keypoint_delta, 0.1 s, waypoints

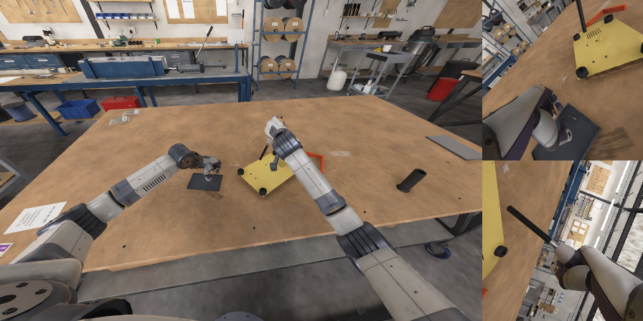R 175 365 604, 60 33 73, -75 -8 65, 0, tips 35 64 103, 20 38 68, 6 37 67, -9 33 63, -22 31 61. L -122 549 506, 9 100 0, -51 5 -86, 9, tips 17 -30 107, 17 -64 108, 6 -43 74, -10 -40 66, -21 -39 59. Base. Head 12 42. Camera 581, 0 67 74, 100 0 0

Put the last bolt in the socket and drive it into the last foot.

R501500500499500501499500501t499501499i500509490m500509491r498510489l501508485 L505524497500500505496500497t500499500i500500500m500500500r500500499l500500500 B500500500 E496500
